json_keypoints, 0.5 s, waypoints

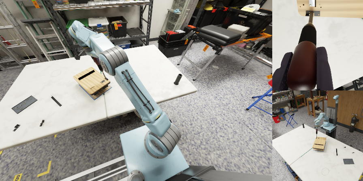R 660 241 289, 4 -11 -99, 74 68 -4, 34. Base. Camera 11 159 672, 59 -21 -78, -34 -94 0
{"arm": {"points": [654.8, 253.5, 408.4, 639.7, 222.5, 290.4, 679.3, 258.9, 288.0]}, "base": [0.0, 0.0, 0.000]}

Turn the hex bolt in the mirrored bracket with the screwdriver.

{"arm": {"points": [639.7, 252.2, 408.3, 638.6, 222.0, 290.0, 657.4, 262.9, 288.0]}}
